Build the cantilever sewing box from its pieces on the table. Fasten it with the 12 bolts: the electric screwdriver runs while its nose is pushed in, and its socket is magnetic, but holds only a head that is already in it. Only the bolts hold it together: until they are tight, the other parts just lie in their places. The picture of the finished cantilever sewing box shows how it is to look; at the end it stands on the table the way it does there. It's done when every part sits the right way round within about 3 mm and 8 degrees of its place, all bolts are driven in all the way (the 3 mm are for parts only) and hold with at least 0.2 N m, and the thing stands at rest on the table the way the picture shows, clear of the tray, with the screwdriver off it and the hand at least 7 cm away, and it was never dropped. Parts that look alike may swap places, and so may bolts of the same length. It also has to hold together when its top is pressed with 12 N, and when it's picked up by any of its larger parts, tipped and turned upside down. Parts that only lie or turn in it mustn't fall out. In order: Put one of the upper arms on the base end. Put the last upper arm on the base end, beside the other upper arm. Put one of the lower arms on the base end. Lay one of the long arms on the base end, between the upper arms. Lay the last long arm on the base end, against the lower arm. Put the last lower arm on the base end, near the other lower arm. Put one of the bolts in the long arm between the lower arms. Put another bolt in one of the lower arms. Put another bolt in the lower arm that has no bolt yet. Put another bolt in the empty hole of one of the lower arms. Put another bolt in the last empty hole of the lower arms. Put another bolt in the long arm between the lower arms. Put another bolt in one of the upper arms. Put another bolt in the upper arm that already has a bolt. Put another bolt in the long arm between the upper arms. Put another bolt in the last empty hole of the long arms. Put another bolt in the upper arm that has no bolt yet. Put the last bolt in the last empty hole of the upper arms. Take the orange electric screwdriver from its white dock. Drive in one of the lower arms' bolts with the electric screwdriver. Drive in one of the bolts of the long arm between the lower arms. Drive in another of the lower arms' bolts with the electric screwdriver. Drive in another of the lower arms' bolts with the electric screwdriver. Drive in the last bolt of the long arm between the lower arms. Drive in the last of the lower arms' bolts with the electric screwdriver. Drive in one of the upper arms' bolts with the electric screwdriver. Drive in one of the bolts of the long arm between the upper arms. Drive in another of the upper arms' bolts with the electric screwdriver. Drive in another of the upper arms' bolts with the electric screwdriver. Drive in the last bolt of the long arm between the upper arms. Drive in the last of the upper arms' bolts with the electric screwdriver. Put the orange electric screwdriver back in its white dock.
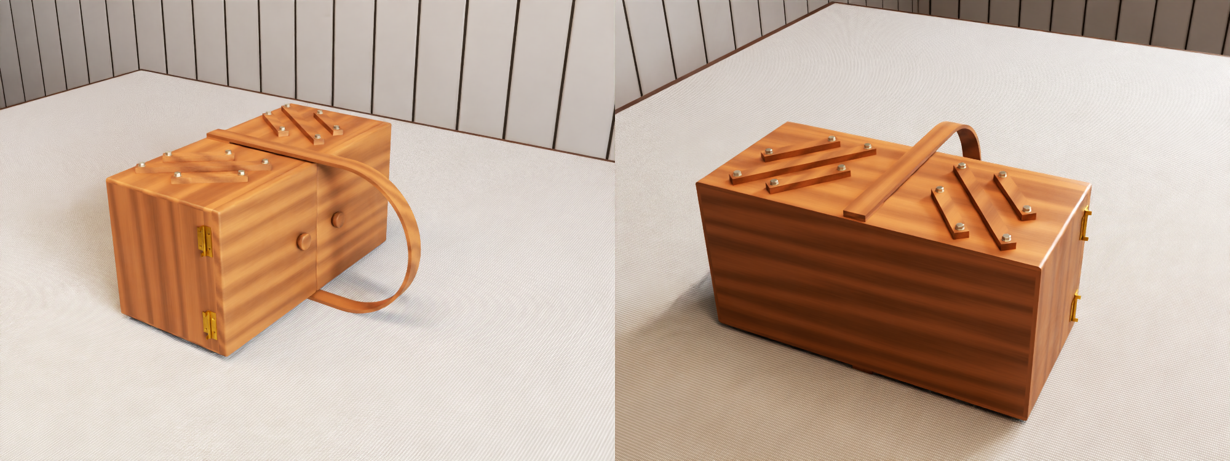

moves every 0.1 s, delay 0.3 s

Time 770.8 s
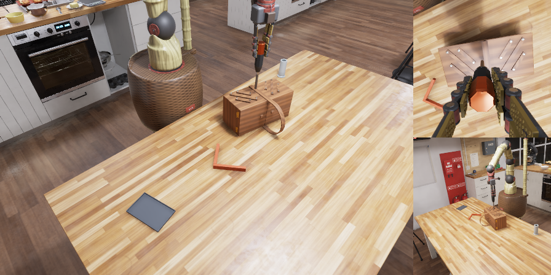C542 R549617511499600501592500538032e466501553

hold
hold
hold
hold
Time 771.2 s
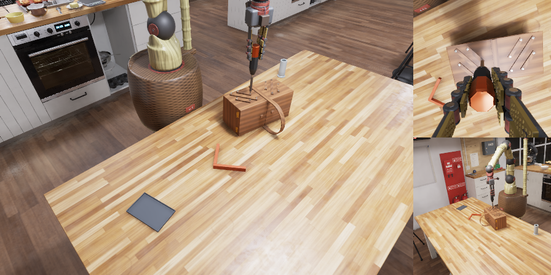C542 R546618510499600501592501538032e465501553

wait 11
R498499500
R498502499
R498504499
R498504500
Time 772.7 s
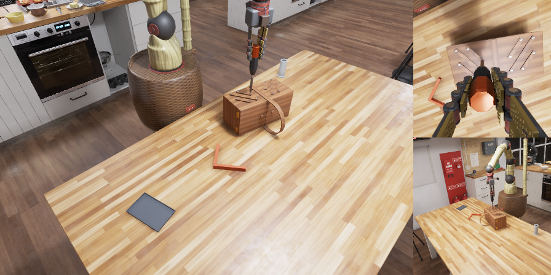C542 R546618510499600501592501538032e465501553

R498503501
R498503501
R498504500
hold
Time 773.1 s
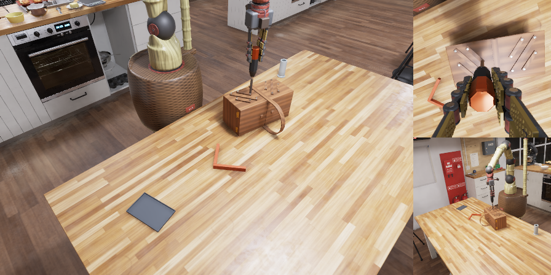C542 R546620509498600501592501538032e465501552

hold
hold
R498502501
hold
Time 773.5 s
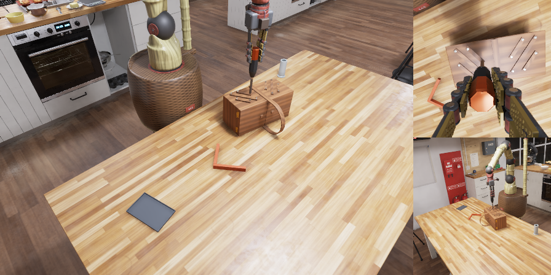C542 R546620509498600501592501538032e466501552

R497502501
hold
R497503500
hold
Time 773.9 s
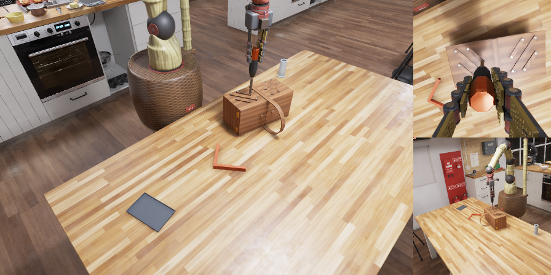C542 R546620510498600501592501538032e466501552

hold
hold
hold
hold
